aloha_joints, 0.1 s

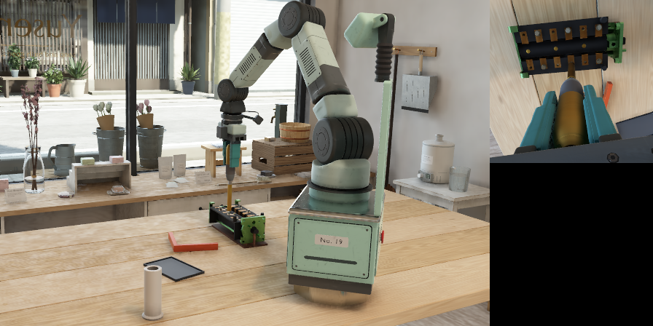R joints 53 33 19 104 -14 45 -74, 369 -333 241, 0 0 -100, -73 69 0, 30. Camera -153 1513 623, 25 -95 -20, -97 -26 3
[0.930, 0.579, 0.325, 1.813, -0.249, 0.791, -1.291, 0.32]

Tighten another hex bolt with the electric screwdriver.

[0.929, 0.584, 0.324, 1.816, -0.251, 0.785, -1.290, 0.21]
